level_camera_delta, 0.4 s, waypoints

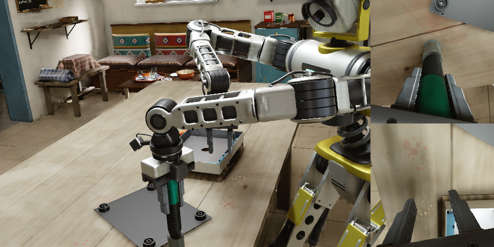R 68 496 1111, -1 100 0, -98 -1 20, 46. L -65 478 788, 0 100 0, 74 0 67, 31. Base. Camera 647, -3 34 94, 100 7 0

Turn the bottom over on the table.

R500500500 L500500501500500500523 B500500500
